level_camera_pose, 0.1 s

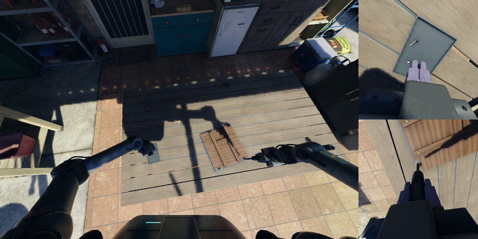R 499 777 48, 0 100 0, -15 0 99, 29. L -217 961 106, 0 100 0, -83 0 -55, 5. Base. Head 0 69. Camera 1002, 0 93 36, 100 0 0
R625694262500600500485500599029 L446740276500600500417500445005 B500500500 E500500

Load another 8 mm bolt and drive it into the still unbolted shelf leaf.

R625696262500600500485500599000 L446742276500600500417500445008
